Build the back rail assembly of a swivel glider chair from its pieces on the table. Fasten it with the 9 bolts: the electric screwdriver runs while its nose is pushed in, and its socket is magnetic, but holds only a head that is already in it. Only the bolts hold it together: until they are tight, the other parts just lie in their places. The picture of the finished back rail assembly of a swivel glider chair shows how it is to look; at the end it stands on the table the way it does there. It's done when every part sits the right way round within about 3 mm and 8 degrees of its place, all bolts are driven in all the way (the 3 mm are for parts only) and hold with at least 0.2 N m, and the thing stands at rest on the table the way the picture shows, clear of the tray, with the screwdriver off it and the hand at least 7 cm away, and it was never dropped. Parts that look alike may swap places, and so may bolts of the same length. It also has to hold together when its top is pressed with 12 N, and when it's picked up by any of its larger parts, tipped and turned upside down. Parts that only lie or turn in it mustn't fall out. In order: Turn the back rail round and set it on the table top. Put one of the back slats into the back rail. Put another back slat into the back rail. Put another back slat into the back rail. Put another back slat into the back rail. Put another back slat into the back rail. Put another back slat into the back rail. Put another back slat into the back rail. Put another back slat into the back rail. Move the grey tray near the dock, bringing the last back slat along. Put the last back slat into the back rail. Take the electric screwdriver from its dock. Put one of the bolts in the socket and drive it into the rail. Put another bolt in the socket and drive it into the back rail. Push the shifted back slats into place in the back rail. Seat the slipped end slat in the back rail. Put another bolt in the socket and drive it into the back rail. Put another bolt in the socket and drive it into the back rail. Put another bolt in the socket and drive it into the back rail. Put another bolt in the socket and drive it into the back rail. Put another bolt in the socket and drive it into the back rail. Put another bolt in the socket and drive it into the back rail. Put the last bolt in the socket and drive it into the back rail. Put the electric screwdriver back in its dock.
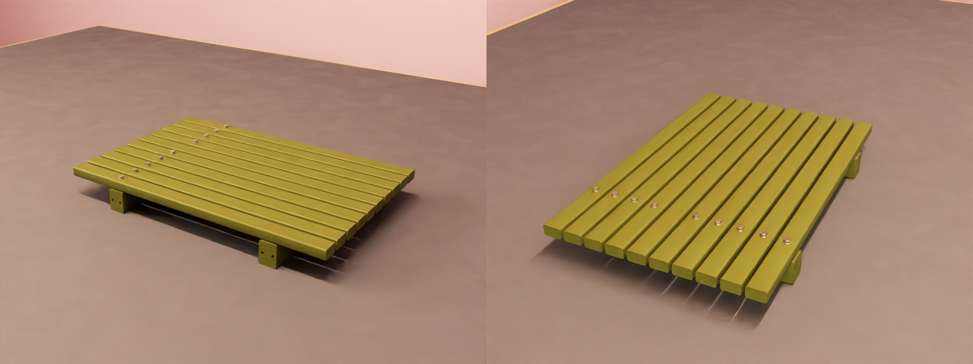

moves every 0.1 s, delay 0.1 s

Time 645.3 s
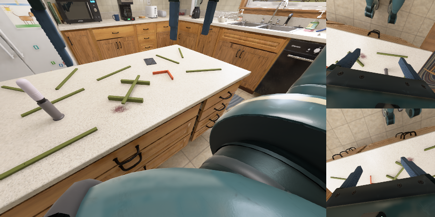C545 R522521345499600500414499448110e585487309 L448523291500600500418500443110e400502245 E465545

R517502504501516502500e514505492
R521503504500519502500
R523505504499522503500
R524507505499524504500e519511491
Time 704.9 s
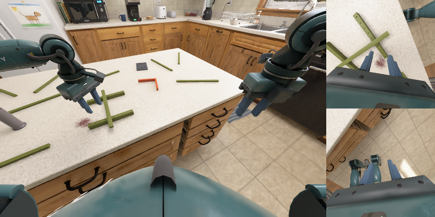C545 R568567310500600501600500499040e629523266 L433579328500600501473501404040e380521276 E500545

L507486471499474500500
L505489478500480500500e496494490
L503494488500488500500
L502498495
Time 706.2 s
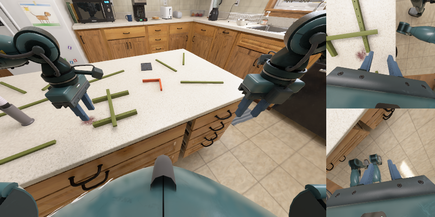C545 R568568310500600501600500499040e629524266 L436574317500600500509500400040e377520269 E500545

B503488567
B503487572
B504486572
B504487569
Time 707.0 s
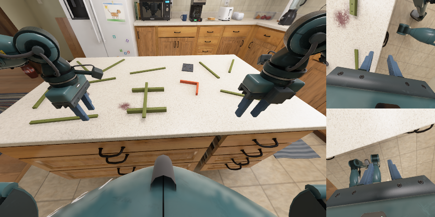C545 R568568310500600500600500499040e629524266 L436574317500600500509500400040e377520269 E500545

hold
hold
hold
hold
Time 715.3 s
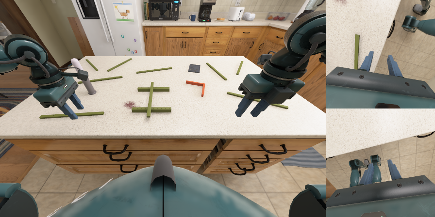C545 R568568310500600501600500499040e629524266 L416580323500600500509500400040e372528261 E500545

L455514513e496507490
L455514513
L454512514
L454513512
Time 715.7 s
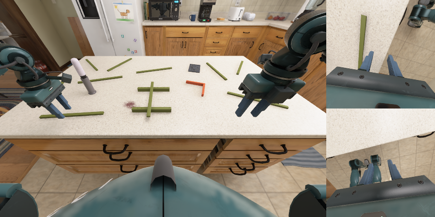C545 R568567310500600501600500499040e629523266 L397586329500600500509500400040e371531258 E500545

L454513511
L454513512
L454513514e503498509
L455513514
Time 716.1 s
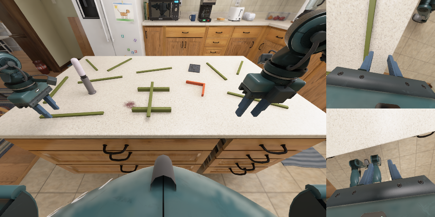C545 R568567310500600501600500499040e629523266 L379591333500600500509500400040e371532259 E500545

L456512513
L457513513
L459513515
L466510513
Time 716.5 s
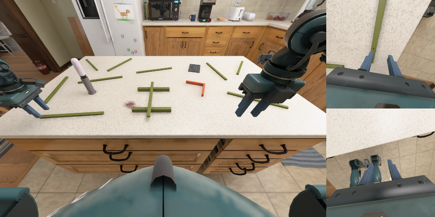C545 R568567310500600501600500499040e629523266 L360596339500600500509500400040e373532265 E500545

L474508510
L485505505
hold
L500499501
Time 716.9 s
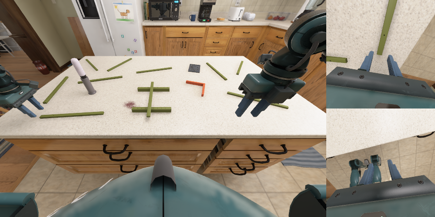C545 R568567310500600501600500499040e629523266 L348600342500600500509500400040e377534274 E500545

hold
hold
hold
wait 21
L500502500500500500497
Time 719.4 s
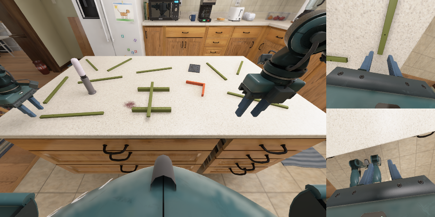C545 R568567310500600501600500499040e629523266 L348600343500600500509500400040e377534274 E500545

L500508501
L500513501500500499497
L500516501
L501515500
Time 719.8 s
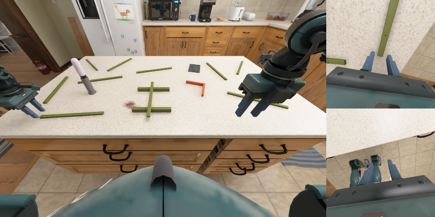C545 R568567310500600501600500499040e629523266 L348605343500600500509500400034e377536275 E500545

L501513500
L500510500
hold
L500501500500500500503
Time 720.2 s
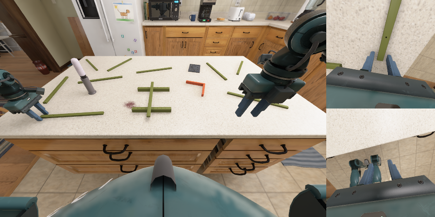C545 R568567310500600501600500499040e629523266 L348609343500600500509500400034e377538276 E500545

L500500500500500500466
hold
hold
hold
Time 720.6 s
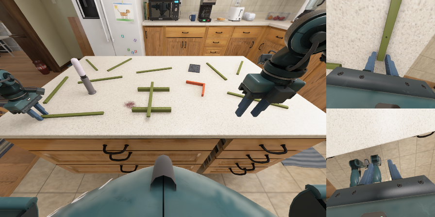C545 R568567310500600501600500499040e629523266 L348609343501600500509500400022e378538276 E500545

hold
hold
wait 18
L500496500
L500486500
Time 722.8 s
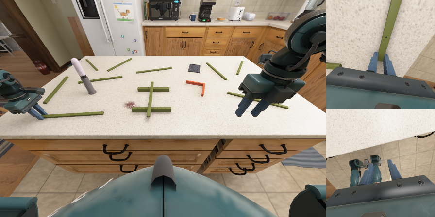C545 R568567310500600501600500499040e629523266 L348608343500600500509500400017e377538276 E500545

L504476500500499500500
L515471501500495500500
L528475500500491499500e495485488
L540485499500486498500
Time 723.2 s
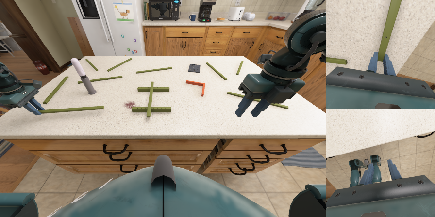C545 R568567310500600501600500499040e629523266 L353599343500600501514501401017e376534273 E500545

L548494498500484498500
L552497499499483498500
L553496500499483498500
L553495500500483498500
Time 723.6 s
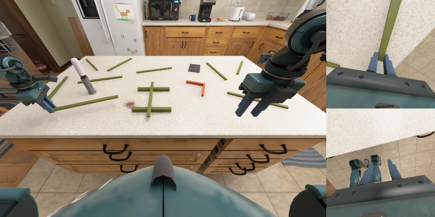C545 R568567310500600501600500499040e629523266 L373596343501600500537500407017e374531268 E500545

L554496500500482498500e503493504
L554496499499482498500
L554496498498483498500
L552494498499483499500
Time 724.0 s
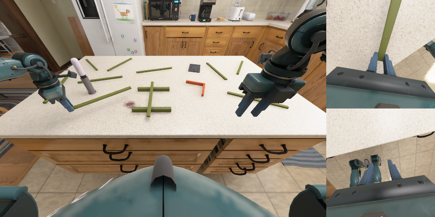C545 R568567310500600501600500499040e628523266 L396594343503600500560498420017e376528270 E500545

L550494498499483499500
L550495499499483499500e512489518
L550497500498483499500
L551498500498483500500
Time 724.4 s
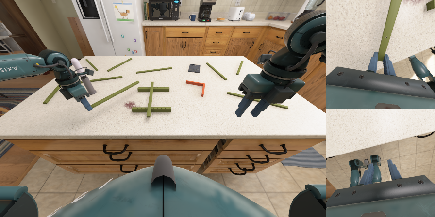C545 R568568310500600501600500499040e629524266 L421593342504600498580496440017e382524279 E500545

L552497499499483500500
L553495499499483501500e524487523
L552494499499483501500
L552495500499482501500
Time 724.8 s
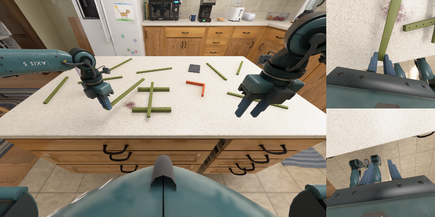C545 R568568310500600501600500499040e629523266 L441591342503600497591496459017e389520287 E500545

L551497500499482501500
L551497500499483501500
L551498500499483501500e537490521
L550500499499484501500
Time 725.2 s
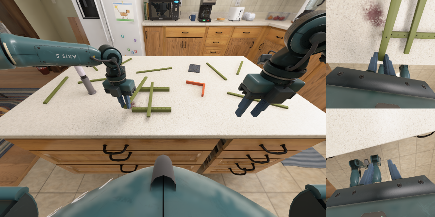C545 R568568310500600501600500499040e629523266 L463589342501600495599498484017e403516297 E500545

L542505498500487502500
L525513498500492501500
L509516499
L501510500
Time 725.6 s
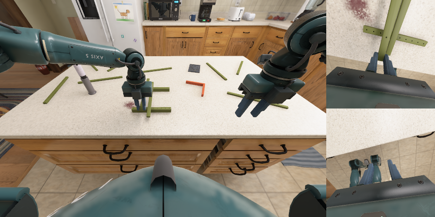C545 R568568310500600501600500499040e629523266 L477594341500600494600500501017e417516305 E500545

hold
L500500500501500500500
hold
hold
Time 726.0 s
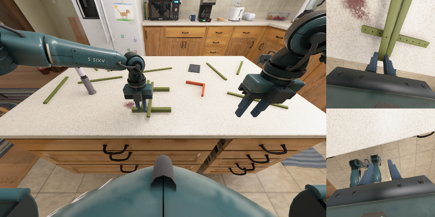C545 R568568310500600501600500499040e629524266 L477595341500600495600500501017e417516305 E500545

hold
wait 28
L501502500
L504506498
L504509498
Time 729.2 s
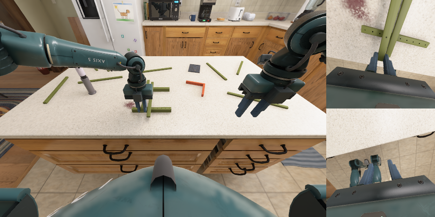C545 R568568310500600501600500499040e629524266 L478596341500600495600500501017e417517305 E500545

L502508499
L500507500
L500505500
L500504500
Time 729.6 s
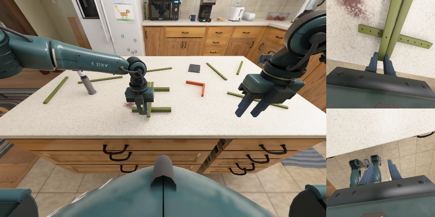C545 R568568310500600501600500499040e629524266 L478599340500600495600500501017e418518306 E500545

L500504500
L500503500
hold
hold
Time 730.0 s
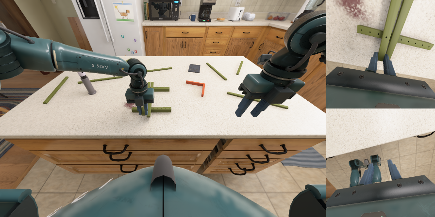C545 R568568310500600501600500499040e629523266 L478600341500600496600500501017e418518306 E500545

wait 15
L500501499498500500500
hold
L501502499
L501501499498500500500
hold
hold
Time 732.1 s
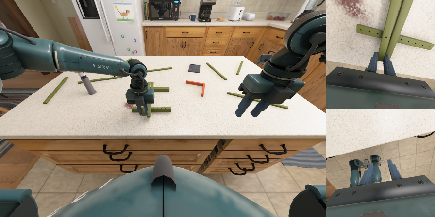C545 R568568310500600501600500499040e629524266 L479600340500600495600500501017e418519306 E500545

L499500500
hold
hold
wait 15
L497500500
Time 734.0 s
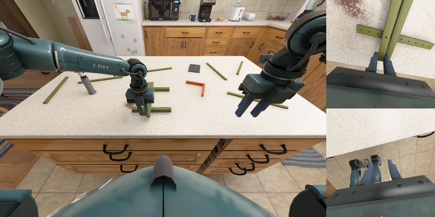C545 R568568310500600501600500499040e629524266 L479600340500600494600500500017e418519306 E500545

L495500500499501500500
L492501500500502500500
L492501499500502501500
L494503499501501501500
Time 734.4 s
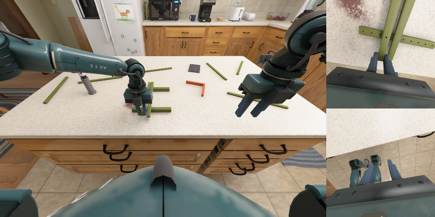C545 R568568310500600501600500499040e629524266 L476600340500600495600499497017e417519306 E500545

L498506499502500500500
L500507500503499500500
L500506500502499500500
L500503500
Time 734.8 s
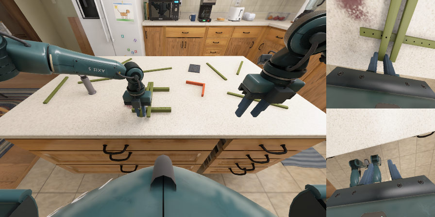C545 R568568310500600501600500499040e629524266 L475603340500600498600500496017e415519305 E500545

L500501500500499500514
L500501500500499500505
hold
hold
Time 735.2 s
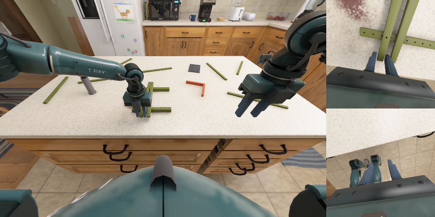C545 R568568310500600501600500499040e629524266 L475603340500600499600500496022e415519305 E500545

L500499500
L500494500
L499487500
L492487500500498500500
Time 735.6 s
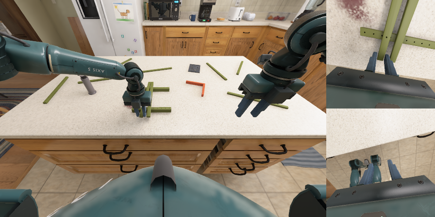C545 R568568310500600501600500499040e629524266 L475602340500600499600500496022e415519305 E500545

L484492500500495500500
L479498500
L478502500e485498491
L486507499
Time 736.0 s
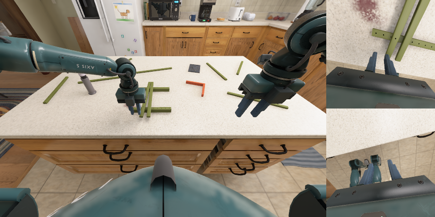C545 R568568310500600501600500499040e629523266 L467599340500600499600500501022e409517301 E500545

L496511499
L504511499
L509506500
L510502500501499500500
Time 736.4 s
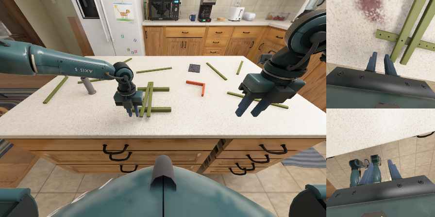C545 R568567310500600501600500499040e629523266 L468602340500600499600500501022e410518302 E500545

L508501500
L506501500500500500500
L505500500
hold
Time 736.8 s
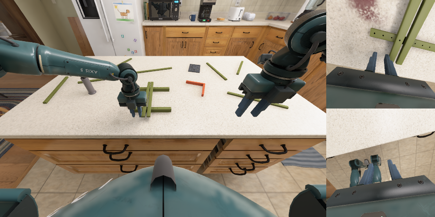C545 R568567310500600501600500499040e629523266 L470603340500600499600500501022e411518303 E500545

L501500500
L499499500
L496498500
L495493500
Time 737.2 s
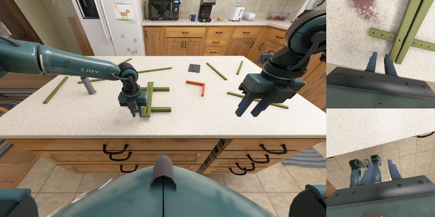C545 R568567310500600501600500499040e629523266 L471602340500600499600500501022e412518303 E500545

L495487500
L498481501
L500479501
L500485501
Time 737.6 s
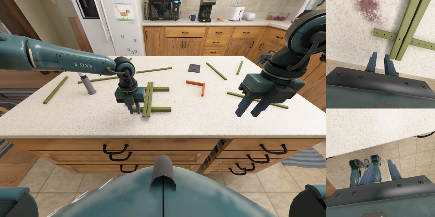C545 R568567310500600501600500499040e629523266 L469596340500600499600500501022e410516302 E500545

hold
hold
L500500500
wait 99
L498499499500500500505
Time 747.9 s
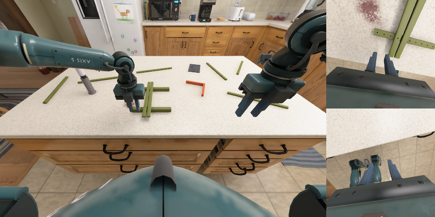C545 R568567310500600501600500499040e629523266 L469594340500600499600500501022e409515301 E500545

L492494493
L484488486
L476482480
L471477475500500500507
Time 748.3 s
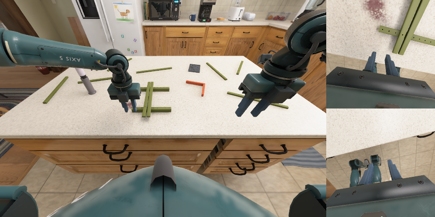C545 R568567310500600501600500499040e629523266 L464590336500600500600500501027e405513298 E500545

L469474473e468489468
L469474472499501500504
L468475472
L468475471
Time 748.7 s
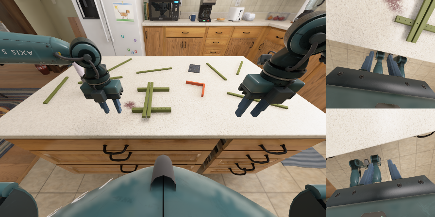C545 R568568310500600501600500499040e629524266 L451580325501600500600499501038e392510285 E500545

L469475472
L472478474
L478483480
L484488486499500501505
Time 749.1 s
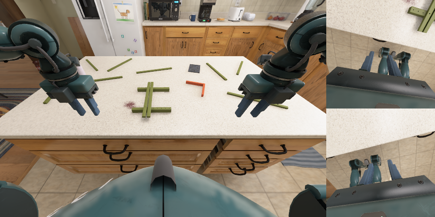C545 R568568310500600501600500499040e629524266 L439570313501600500600499501038e380513269 E500545

L491494493
hold
L500500500500500500497
hold
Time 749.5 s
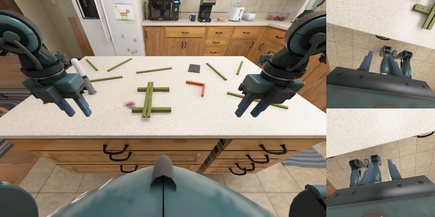C545 R568568310500600501600500499040e629524266 L435568311500600499600500501043e377515264 E500545

hold
hold
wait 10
B500498506
B499493520
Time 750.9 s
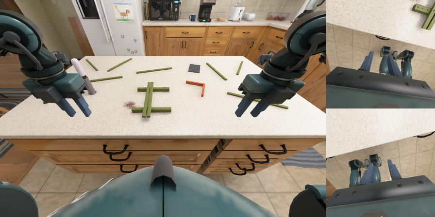C545 R568568310500600501600500499040e629524266 L436568311500600499600500501040e377515264 E500545

B499486538
B499481552
B499478559
B499479557
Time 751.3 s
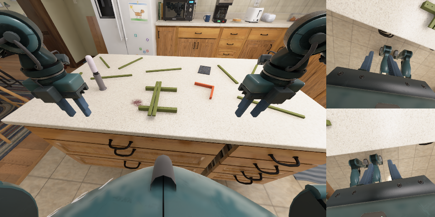C545 R568568310500600501600500499040e628524264 L435568311500600499600500501040e376515267 E500545

B499483548
B499489532
hold
hold
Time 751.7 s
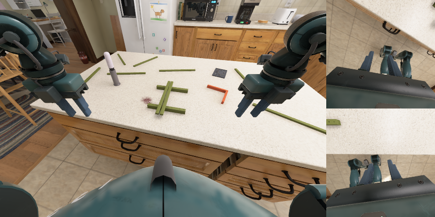C545 R568568310500600500600500499040e628524266 L436568311500600499600500501040e376515265 E500545

hold
hold
hold
hold
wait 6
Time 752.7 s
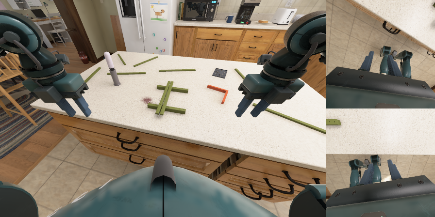C545 R568568310500600501600500499040e629524266 L436568311500600499600500501040e377515264 E500545

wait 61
R505503504500505500500
R513508512500514500500
R523513519500523500500
R530516525500529500500
